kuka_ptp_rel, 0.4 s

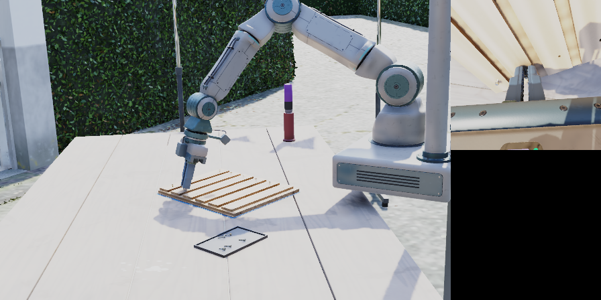R joints -8 54 31 96 -44 26 9, 568 317 37, 17 21 -96, -81 59 -1, 6. Torso joints 506. Base. Camera -454 1705 574, 52 -82 -25, -85 -53 -4

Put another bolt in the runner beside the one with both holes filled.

PTP_REL {A1 -0.79, A2 -2.08, A3 -4.71, A4 5.45, A5 -3.12, A6 -13.11, A7 3.87}
GRIP(0.0)
